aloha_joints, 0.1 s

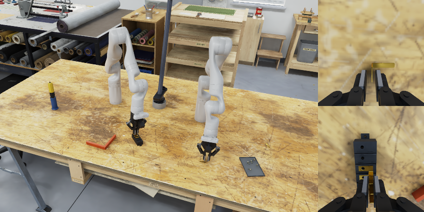R joints 37 42 -8 91 11 50 -7, 439 -8 75, 1 -7 -100, 70 -71 5, 7. L joints -16 37 0 119 -6 16 17, 469 438 28, 14 1 -99, 7 -100 0, 13. Camera 1671 512 1078, -81 -25 -53, -31 95 3
[-0.281, 0.648, -0.001, 2.077, -0.103, 0.281, 0.304, 0.15, 0.646, 0.740, -0.145, 1.593, 0.201, 0.866, -0.117, 0.08]

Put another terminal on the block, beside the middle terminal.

[-0.281, 0.649, -0.001, 2.077, -0.103, 0.281, 0.304, 0.15, 0.624, 0.734, -0.159, 1.612, 0.188, 0.837, -0.100, 0.00]
